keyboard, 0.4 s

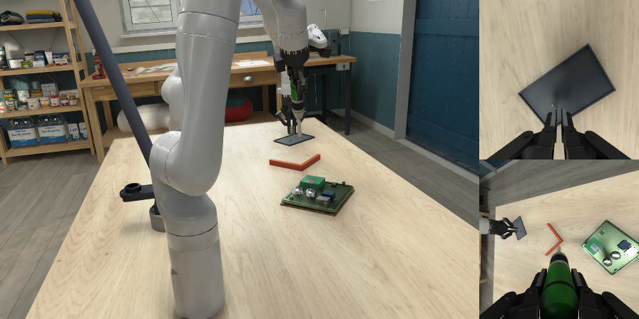R 146 204 1091, 11 88 46, 18 44 -88, 37. L 181 450 1543, 0 100 0, 100 0 4, 6. Camera 1265, -2 34 94, 100 7 0

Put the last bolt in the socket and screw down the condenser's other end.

R> x8 L> d1 f1 s1 q29 z2
